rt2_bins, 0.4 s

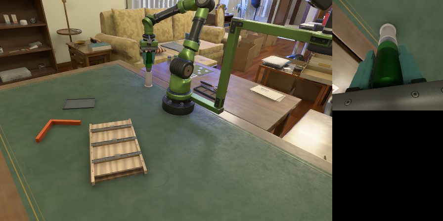R -37 -290 915, 0 1 -100, 89 -46 0, 38. Camera 721 629 1331, -60 -60 -53, -73 69 5

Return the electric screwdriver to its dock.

0 128 128 126 128 128 128 98
